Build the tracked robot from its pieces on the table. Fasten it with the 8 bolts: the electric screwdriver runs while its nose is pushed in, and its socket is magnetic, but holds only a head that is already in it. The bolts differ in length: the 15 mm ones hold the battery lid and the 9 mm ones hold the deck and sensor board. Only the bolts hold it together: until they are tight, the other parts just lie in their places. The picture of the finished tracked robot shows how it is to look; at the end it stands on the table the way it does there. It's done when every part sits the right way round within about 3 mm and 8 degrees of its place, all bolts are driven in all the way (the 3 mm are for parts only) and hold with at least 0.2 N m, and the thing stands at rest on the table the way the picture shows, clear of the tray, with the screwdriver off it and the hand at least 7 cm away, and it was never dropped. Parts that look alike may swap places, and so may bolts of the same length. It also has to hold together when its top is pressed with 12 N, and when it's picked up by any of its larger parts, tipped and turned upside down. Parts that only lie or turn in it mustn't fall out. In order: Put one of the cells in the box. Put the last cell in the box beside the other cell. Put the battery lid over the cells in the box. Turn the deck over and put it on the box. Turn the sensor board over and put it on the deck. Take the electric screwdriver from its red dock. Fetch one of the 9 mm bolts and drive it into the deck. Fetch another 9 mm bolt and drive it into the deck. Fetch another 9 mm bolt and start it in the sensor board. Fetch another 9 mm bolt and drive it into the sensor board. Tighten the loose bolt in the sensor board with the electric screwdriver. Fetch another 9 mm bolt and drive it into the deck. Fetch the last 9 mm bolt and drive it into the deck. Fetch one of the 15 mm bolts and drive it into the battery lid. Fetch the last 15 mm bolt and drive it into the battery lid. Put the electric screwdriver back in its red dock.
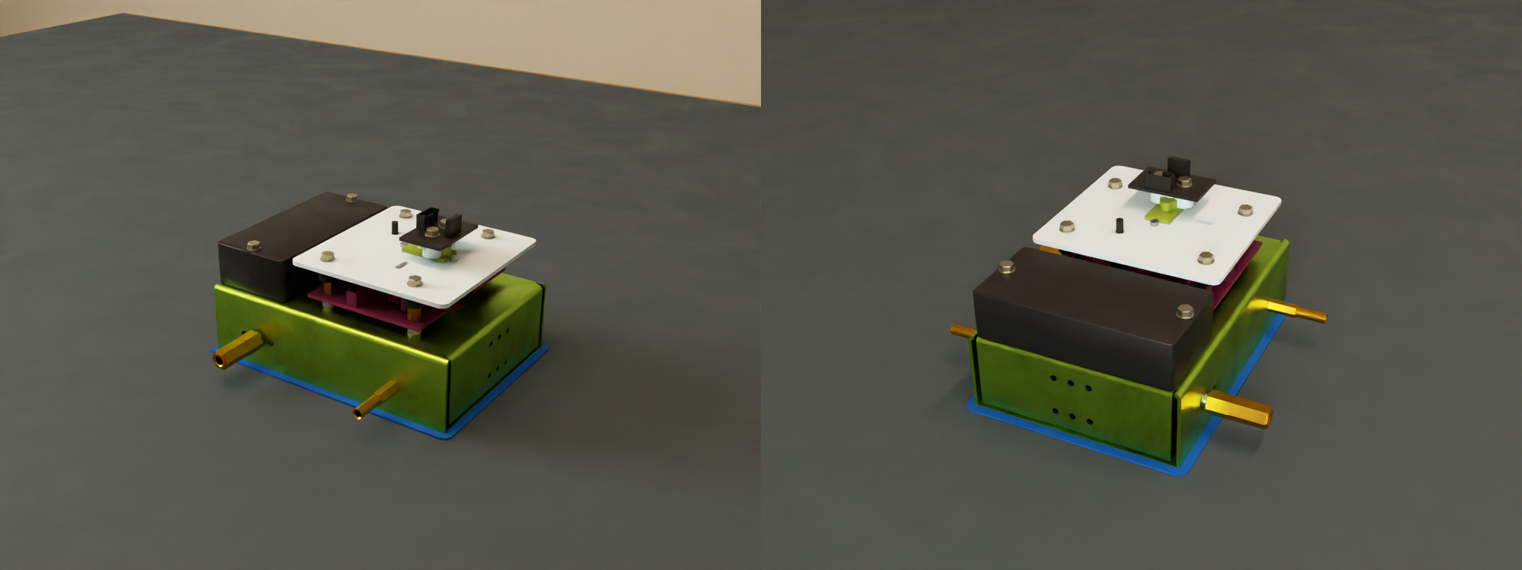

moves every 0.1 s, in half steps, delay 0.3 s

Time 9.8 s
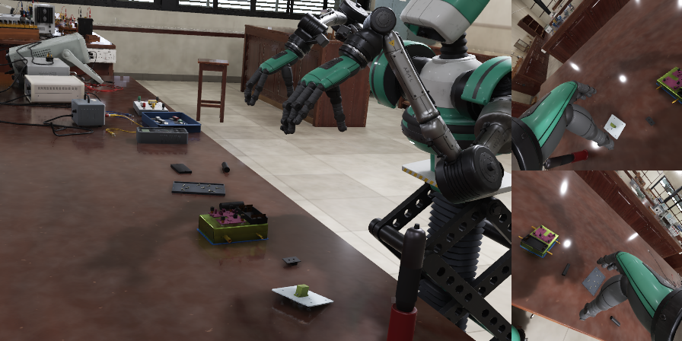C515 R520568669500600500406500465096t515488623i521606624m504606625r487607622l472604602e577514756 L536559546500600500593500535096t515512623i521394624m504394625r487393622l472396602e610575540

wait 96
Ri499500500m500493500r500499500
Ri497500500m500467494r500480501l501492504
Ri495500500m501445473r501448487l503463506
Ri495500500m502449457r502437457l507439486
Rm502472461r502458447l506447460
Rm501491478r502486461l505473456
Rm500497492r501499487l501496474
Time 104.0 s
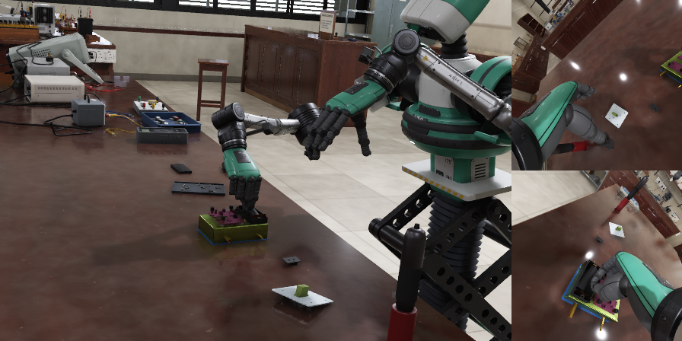C515 R507621607500600500543500410000t515544622i517552623m507545563r490543556l478542551e547585689 L548568538500600500593500536096t515512623i521394624m504394625r487393622l472396602e643558524

hold
hold
hold
hold
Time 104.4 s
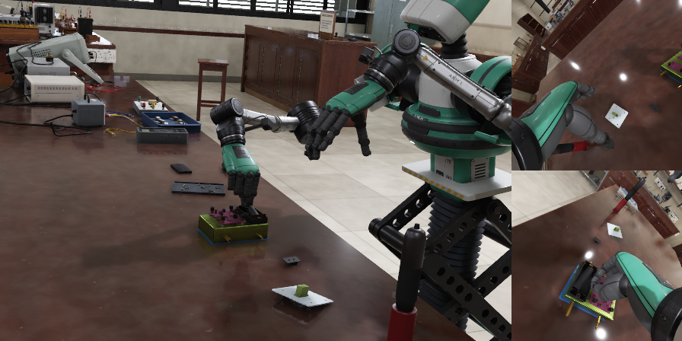C515 R507619607500600500543500410000t515544622i517552623m507545563r490543556l478542551e547584689 L548568538500600500593500536096t515512623i521394624m504394625r487393622l472396602e643558524

hold
hold
hold
hold
R500498500
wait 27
R502500496500506500500
R505500490500512500500
R508500488500516500500
R508500488500518500500
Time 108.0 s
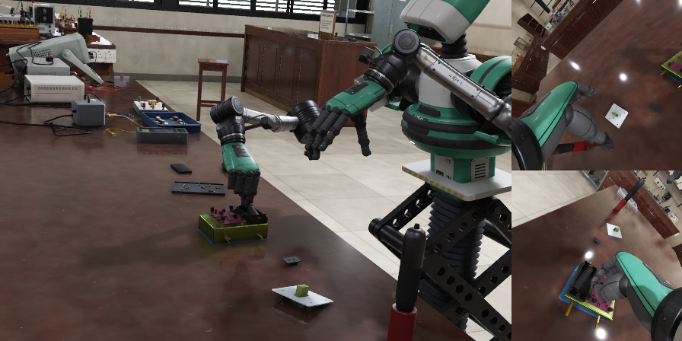C515 R507618607500600500543500410000t515544622i517552623m507545563r490543556l478542551e547584689 L548568538500600500593500536096t515512623i521394624m504394625r487393622l472396602e643558524

R506500486500518500500
R506500486500518500500
R506506492500512500500
R504512496500506500500
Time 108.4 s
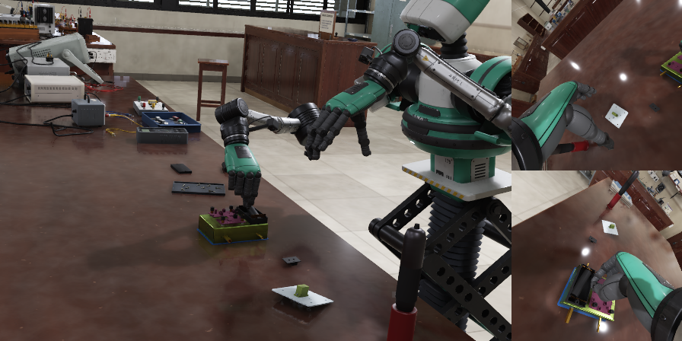C515 R508618604500600500532500405000t515544622i517552623m507545563r490543556l478542551e548586690 L548568538500600500593500536096t515512623i521394624m504394625r487393622l472396602e643558524

R506514500
R507512502
R506508503
hold
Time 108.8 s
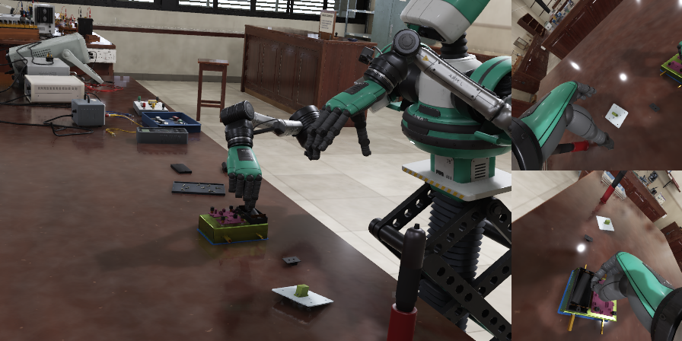C515 R509620602501600500524500403000t515544622i517552623m507545563r490543556l478542551e549588690 L548568538500600500593500536096t515512623i521394624m504394625r487393622l472396602e643558524

hold
hold
hold
hold
R503500503
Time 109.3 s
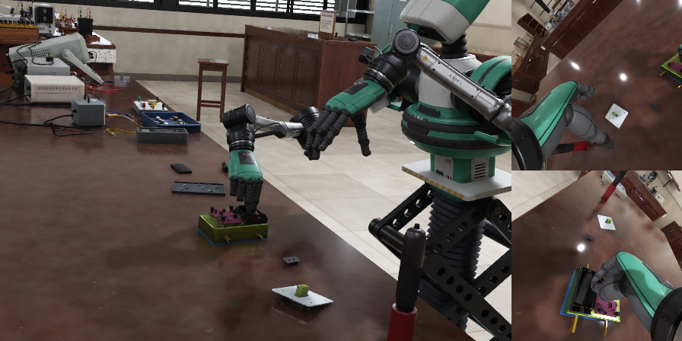C515 R510621603500600500524500403000t515544622i517552623m507545563r490543556l478542551e549588691 L547568538500600500593500536096t515512623i521394624m504394625r487393622l472396602e643558524

R503502506
R503502506500500500500
R503502506
R504502507
R503502509
R503502509
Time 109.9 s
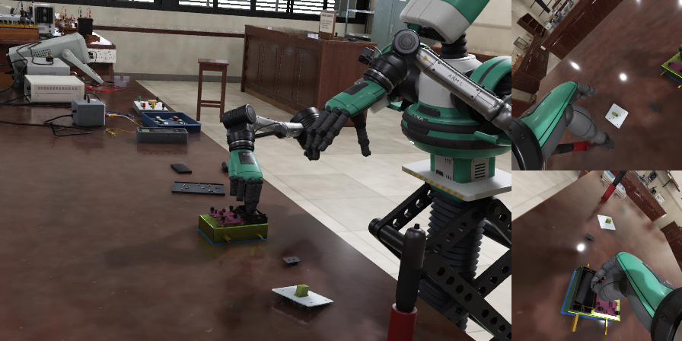C515 R510621603500600500524500403000t515544622i517552623m507545563r490543556l478542551e549589692 L547568538501600500593500536096t515512623i521394624m504394625r487393622l472396602e643558524

R504502507
hold
hold
hold
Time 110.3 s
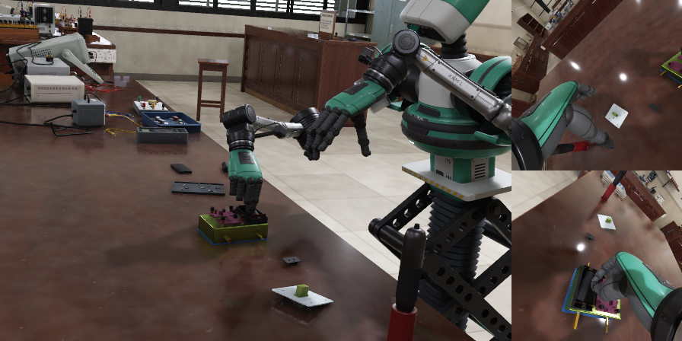C515 R510622604500600500524500403000t515544622i517553624m507545563r490543556l478542551e549589693 L547568538501600500593500536096t515512623i521394624m504394625r487393622l472396602e643558524

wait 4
R505502506500496500500
R507502507500488500500
R507502507501482499500i504478489
R508504506501478499500
R501498501500504500500
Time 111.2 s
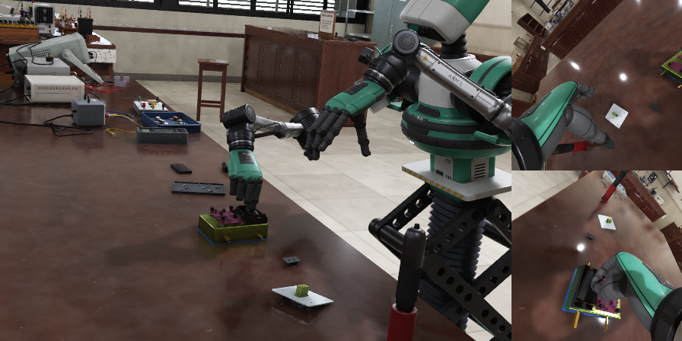C515 R509622605499600499527500404000t515544622i517553624m507545563r490543556l478542551e549589693 L547568538501600500593499536096t515512623i521394624m504394625r487393622l472396602e643558524

R503498500500512500500
hold
hold
hold
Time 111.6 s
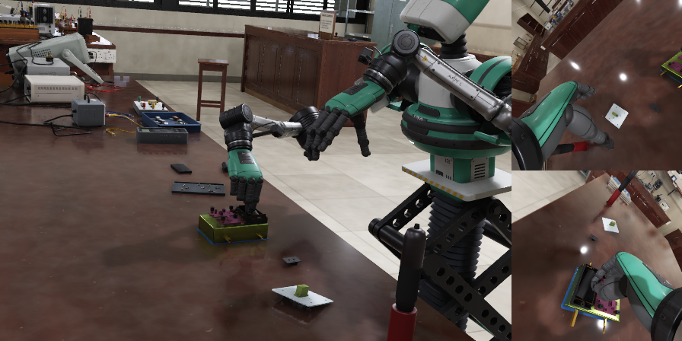C515 R509622605499600499529500404000t515544622i517553624m507545563r490543556l478542551e549588692 L547568538501600500593499536096t515512623i521394624m504394625r487393622l472396602e643558524

hold
hold
hold
hold
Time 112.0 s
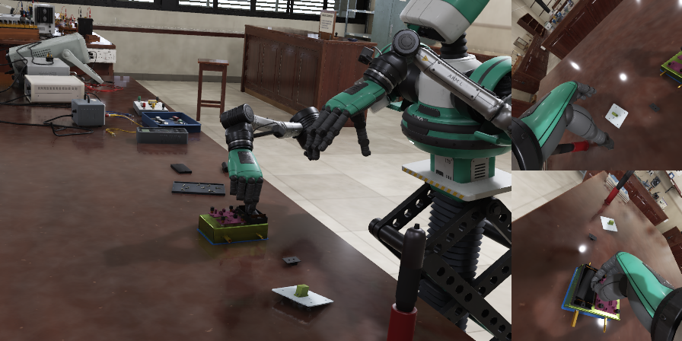C515 R509622605499600499529500404000t515544622i517553624m507545563r490543556l478542551e549588692 L547568538501600500593500536096t515512623i521394624m504394625r487393622l472396602e643558524

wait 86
R501496501
R500494500
hold
hold
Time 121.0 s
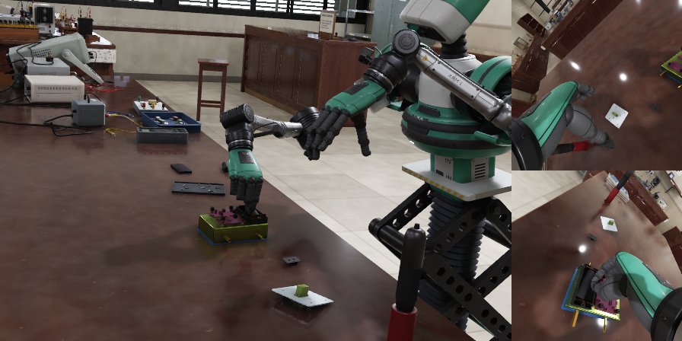C515 R509621605499600499529500404000t515544622i517553624m507545563r490543556l478542551e549588692 L547568538500600500593500536096t515512623i521394624m504394625r487393622l472396602e643558524

hold
hold
hold
hold
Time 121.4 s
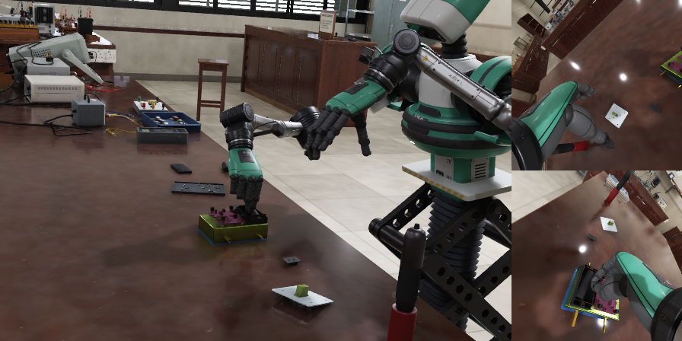C515 R509621605499600499529500404000t515544622i517553624m507545563r490543556l478542551e549588692 L548568538500600500593500536096t515512623i521394624m504394625r487393622l472396602e643558524

R499492501
R499480501
R501476501500508500500t503518492i504480490m500500501r500499501
R507484505500522500500t501507497i501490496m500498503r500497503l501498502
R510494507500532500500t500492502i499505501m500500506r500497508l501498506
R510498507500534500500t500486502i498512501m500499506r500499506l500499505
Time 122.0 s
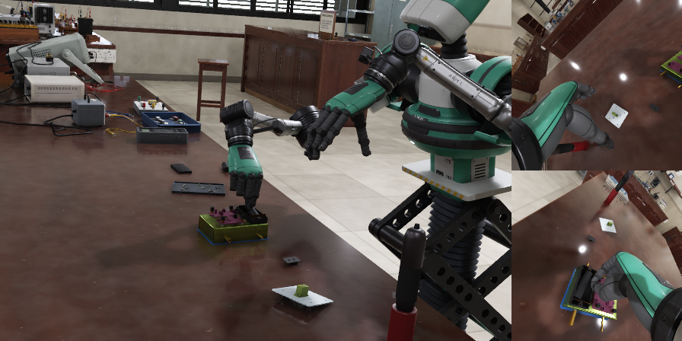C515 R509618605499600499529500404000t515544622i517553624m507545563r490543556l478542551e549588692 L548568538500600500593500536096t515512623i521394624m504394625r487393622l472396602e643558524

R510500507500536497500t500489502i498509502m500500505r500500504l500499503
R510500507500538497500t500488501i499511501r500500502l500500502
R508502506500534500500t500496500i499504500m499500502r500500502
R507504505500526500500t500492500i500508500m499500502r500500502l500500502
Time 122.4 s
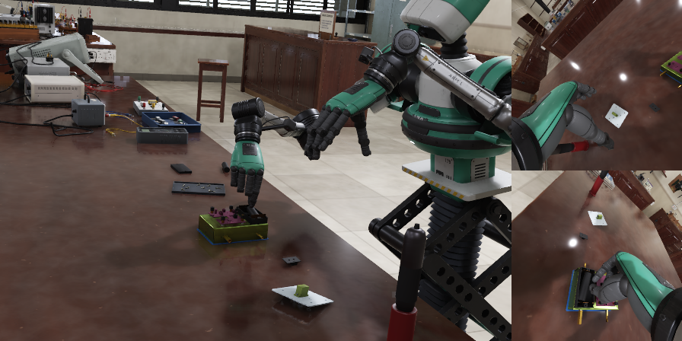C515 R511617606500600500506500400002t515535624i516560625m507544569r490541563l479540556e550590697 L548568538500600500593500536096t515512623i521394624m504394625r487393622l472396602e643558524

R504506504500516500500t500494500m500500502r500500502l500500502
Ri500505500m500500502
Rm500500502
Ri500501500
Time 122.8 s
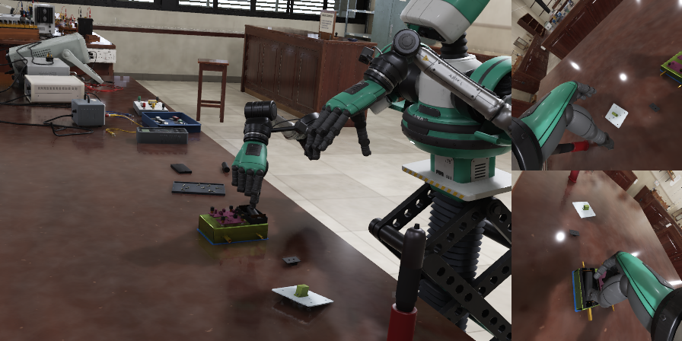C515 R513618608500600500484500401015t515526624i515568625m506543572r490541565l479539558e553594701 L548568538500600500593500536096t515512623i521394624m504394625r487393622l472396602e643558524

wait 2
R500504500
R500508500
R500510500503502500500
R500510500
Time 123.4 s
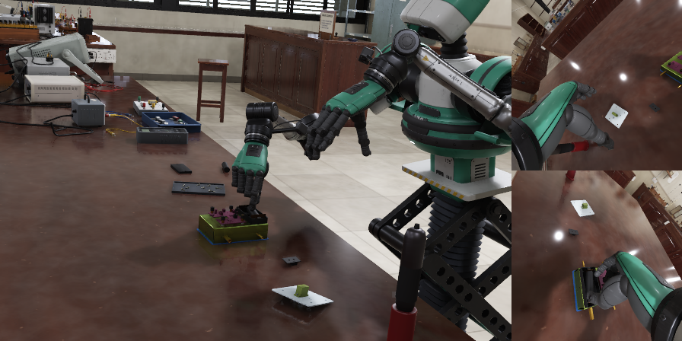C515 R513618608500600500482500402021t515522624i515572626m506543574r490540566l479539559e553594702 L548568538500600500593500536096t515512623i521394624m504394625r487393622l472396602e643558524

R500510500
R500510500
R500498500
hold
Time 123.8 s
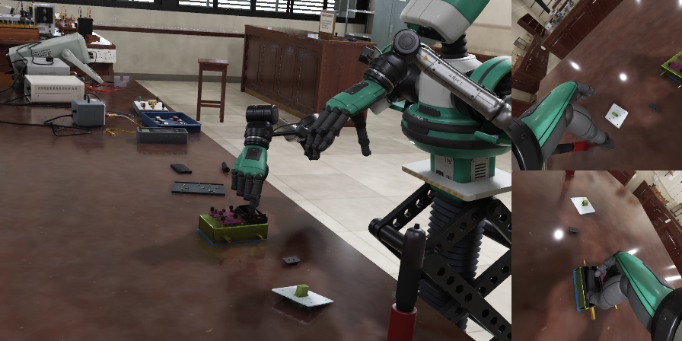C515 R512620608500600501482501402021t515522624i515572626m506543574r490540566l479539559e554595702 L548568538500600500593500536096t515512623i521394624m504394625r487393622l472396602e643558524

hold
hold
R501498501
hold
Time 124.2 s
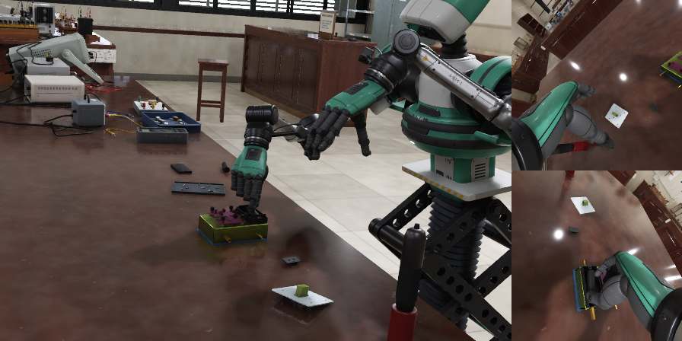C515 R512620607500600501482501402021t515522624i515572626m506543574r490540566l479539559e554595701 L548568538500600500593500536096t515512623i521394624m504394625r487393622l472396602e643558524

hold
R500500500500496500500
R500500500500492500500
R501500501500490500500
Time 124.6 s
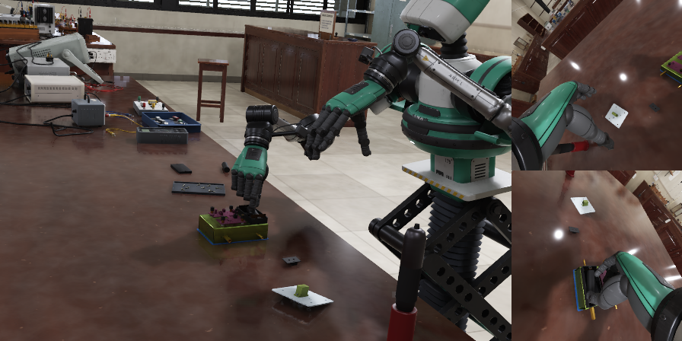C515 R512620608500600501482501402021t515522624i515572626m506543574r490540566l479539559e554595702 L548568538500600500593500536096t515512623i521394624m504394625r487393622l472396602e643558524

R501500501500488500500
R503500500500488500500
R501500499500488500500
R503500500500488500500i501498499
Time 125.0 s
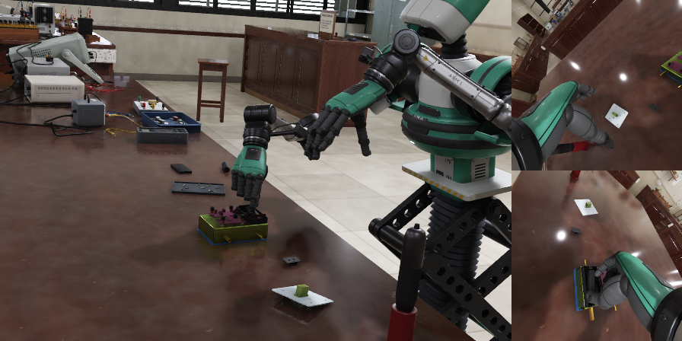C515 R512620608500600501487501401021t515522624i515573626m506543574r490540566l479539559e553594701 L548568538500600500593500536096t515512623i521394624m504394625r487393622l472396602e643558524

R503500500500488500500
Rt500499500i501497499
R503502500501496499500i501499500
Rt500505499i501496500m500500499
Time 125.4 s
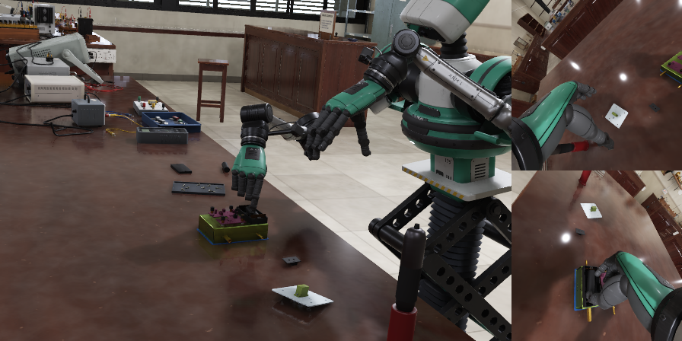C515 R512620608500600501495501400022t515522624i514573625m506543574r490540566l479539559e552593701 L547568538500600500593500536096t515512623i521394624m504394625r487393622l472396602e643558524

Rt500511498i501491499m500500497r500500497l500500498
Rt501516496i502486497l501500497
R503502500t501510498m500500497r500500497
R501498501500504500500t500490502i500504501m500500502r500500502l500500502
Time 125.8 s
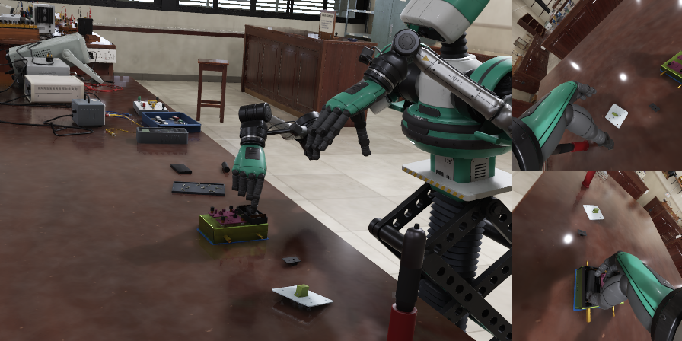C515 R512620607500600501498501400017t515526624i515571625m506543573r490540565l478539559e552593700 L548568538500600500593500536096t515512623i521394624m504394625r487393622l472396602e643558524

R500488500500508500500i499512503r500500502l500500502
R500502500500498500500i499510502
Rm500500501r500500501l500500501
hold
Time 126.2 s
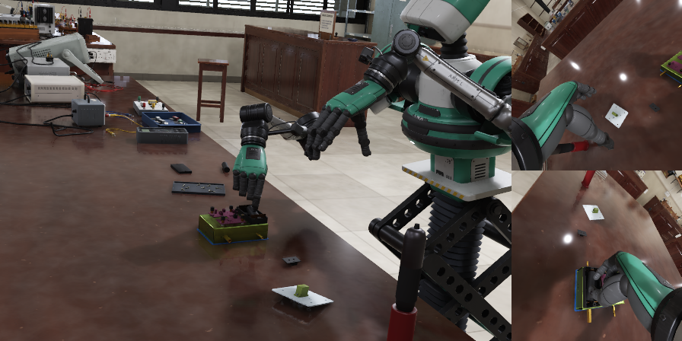C515 R513619608500600501495501400016t516526624i516569625m506543573r490540565l479539559e552593700 L548568538500600500593500536096t515512623i521394624m504394625r487393622l472396602e643558524

hold
hold
R501502501i500500501
R500500503501504499500
R500498503501506499500
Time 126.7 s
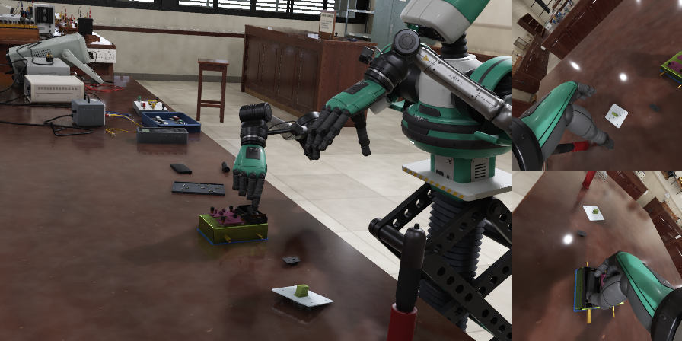C515 R513619607500600500498500400021t515521624i515572625m506543574r490540566l479539559e552593700 L548568538500600500593500536096t515512623i521394624m504394625r487393622l472396602e643558524

R499492501
R500488500
R500488500
hold
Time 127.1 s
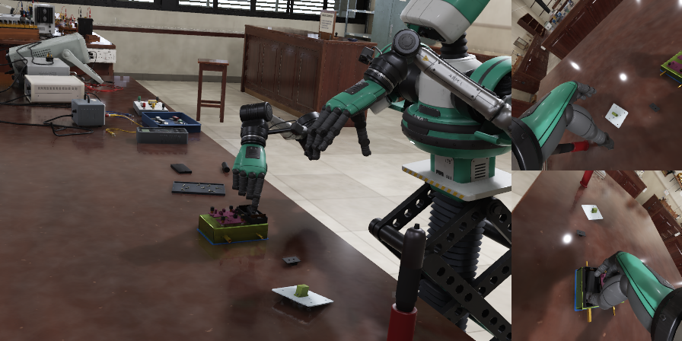C515 R513619608501600501495501400022t515521624i515572626m506543574r490540566l479539560e552593700 L548568538500600500593500536096t515512623i521394624m504394625r487393622l472396602e643558524

hold
hold
hold
hold
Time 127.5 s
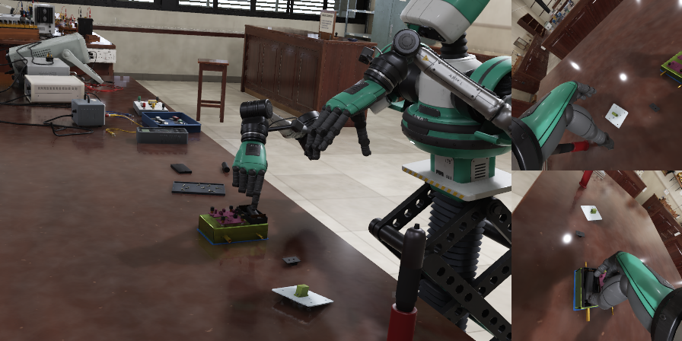C515 R513617608501600501495501400022t515521624i515572626m506543574r490540566l479539560e552593700 L548568538500600500593500536096t515512623i521394624m504394625r487393622l472396602e643558524

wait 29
R500500500500502500500
R501502501500512500500
R501504501500520500500
R501504501500524500500
R503504500500522500500
R503502500500514500500
hold
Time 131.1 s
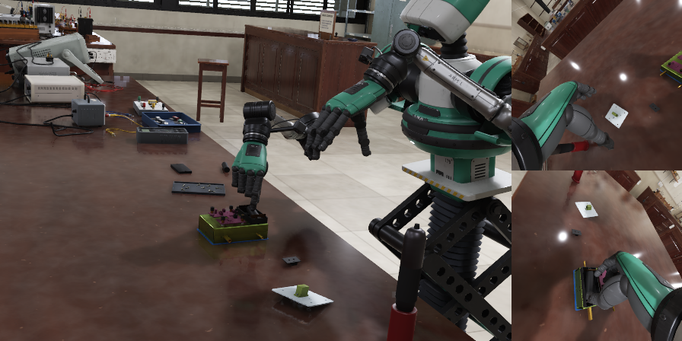C515 R513618608501600501486501401022t515521624i515572626m506543574r490540566l479539560e552593701 L548568538500600500593500536096t515512623i521394624m504394625r487393622l472396602e643558524

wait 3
R500500500
R500504500
R500506500
R500508500
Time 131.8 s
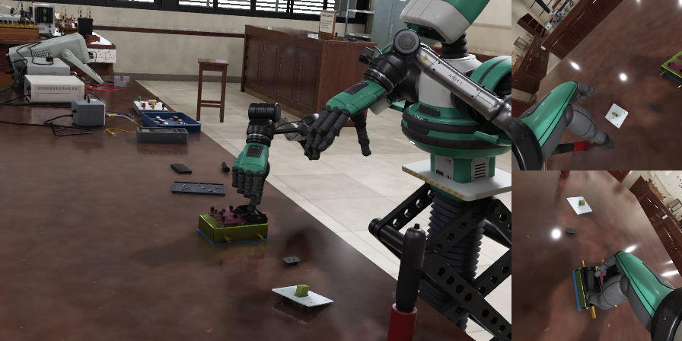C515 R513619608501600501477501403022t515521624i515572626m506543574r490540566l479539560e554595702 L548568538500600500593500536096t515512623i521394624m504394625r487393622l472396602e643558524

R500510500
R500510500
R500498500i500500499
Ri500499499
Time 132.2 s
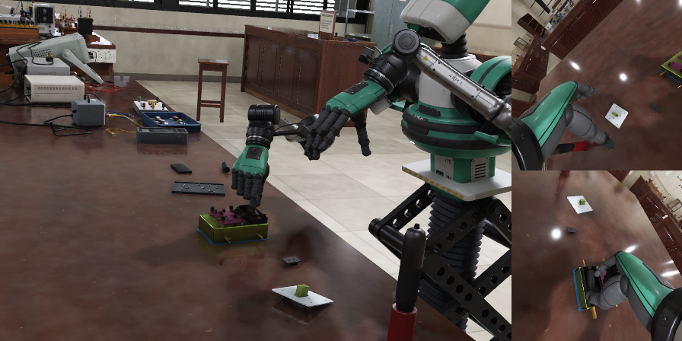C515 R513620608501600501477501403022t515521624i515572626m506543574r490540566l479539560e554595702 L548568538500600500593500536096t515512623i521394624m504394625r487393622l472396602e643558524

hold
R501500501
hold
hold
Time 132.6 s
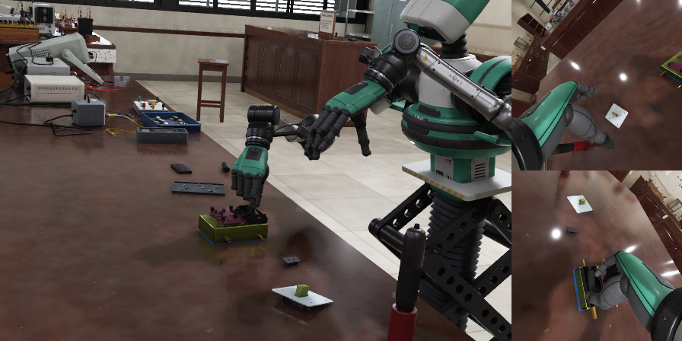C515 R513620608501600501477501403021t515521624i515572625m506543574r490540566l479539560e554595702 L548568538500600500593500536096t515512623i521394624m504394625r487393622l472396602e643558524

hold
R500500500500498500500i500500501
R500498500500494500500
R500498500500492500500
R499500501500490500500i500499500
R499500501500490500500
